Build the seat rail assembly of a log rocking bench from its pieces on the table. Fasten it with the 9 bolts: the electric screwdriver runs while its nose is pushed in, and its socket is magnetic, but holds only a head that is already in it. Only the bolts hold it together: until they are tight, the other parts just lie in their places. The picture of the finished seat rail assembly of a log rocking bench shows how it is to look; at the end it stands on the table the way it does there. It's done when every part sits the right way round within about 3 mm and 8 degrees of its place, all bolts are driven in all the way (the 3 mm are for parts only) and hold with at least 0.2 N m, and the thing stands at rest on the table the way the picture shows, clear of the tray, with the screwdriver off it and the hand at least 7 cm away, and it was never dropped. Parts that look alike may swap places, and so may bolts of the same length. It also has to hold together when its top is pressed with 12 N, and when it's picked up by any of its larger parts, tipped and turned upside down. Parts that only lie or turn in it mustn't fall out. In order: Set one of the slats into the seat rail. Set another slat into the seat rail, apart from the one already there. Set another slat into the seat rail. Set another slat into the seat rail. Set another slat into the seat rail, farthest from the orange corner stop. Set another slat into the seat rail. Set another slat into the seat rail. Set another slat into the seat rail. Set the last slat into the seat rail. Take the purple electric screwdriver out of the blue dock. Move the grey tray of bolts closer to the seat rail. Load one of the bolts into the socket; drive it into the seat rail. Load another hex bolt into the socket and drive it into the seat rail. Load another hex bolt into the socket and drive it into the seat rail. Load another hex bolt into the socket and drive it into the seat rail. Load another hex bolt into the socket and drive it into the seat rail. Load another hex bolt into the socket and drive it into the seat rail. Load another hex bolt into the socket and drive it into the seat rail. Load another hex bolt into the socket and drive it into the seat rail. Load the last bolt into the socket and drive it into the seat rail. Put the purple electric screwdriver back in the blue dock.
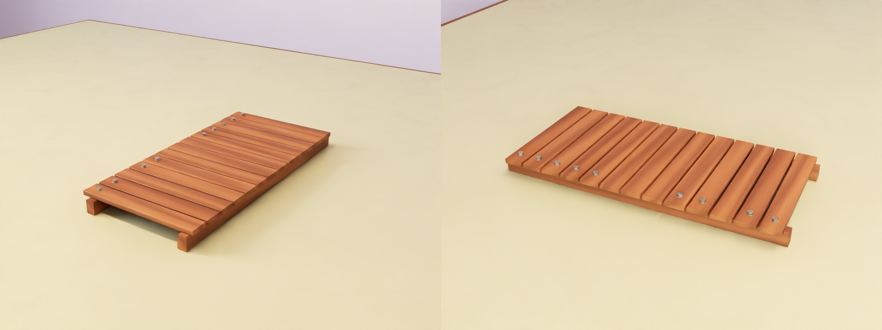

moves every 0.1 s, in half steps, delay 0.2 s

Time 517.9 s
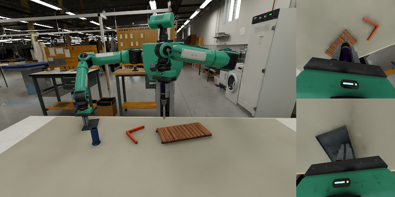C520 R387627476500600500400500497004e373520552 L518558420500600500429500570029e606520449

R503498495
hold
R500500500
R502500501
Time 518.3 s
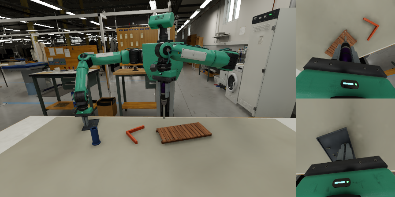C520 R387627474500600500400500497004e374520551 L518558420500600500429500570029e606520449

R502500501
R503502502
R502498501
hold
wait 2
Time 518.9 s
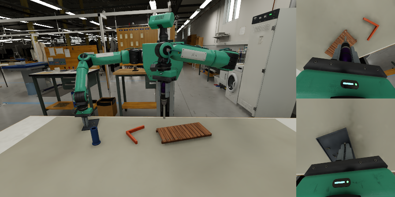C520 R386627474500600500400500497004e374520551 L518558420500600500429500570029e606520449

hold
hold
hold
R503498502500500500497
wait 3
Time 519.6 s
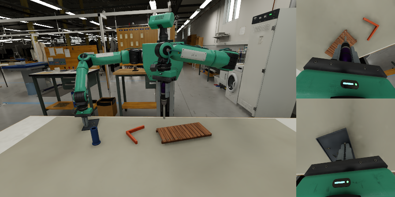C520 R386627474500600500400500497002e374520551 L518558420500600500429500570029e606520449

hold
R501498503500500500504
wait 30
R503494502
R503476502 L505494496500496500500
R506454499 L507490488500492500500
R519436493500494496500 L510486480500488500500
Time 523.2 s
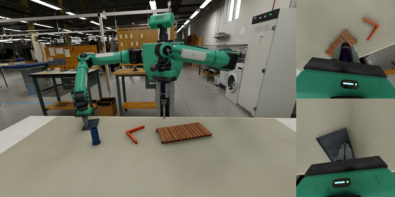C520 R387627475500600501400500497002e373520552 L518558420500600500429500570029e606520449

R538430484500486488500 L510486476499486502500
R565444467502478482500 L511484471499480502500
R587466455502476478500 L514482466498476499500
R597480447500474477500e517500431 L514480462498470499500
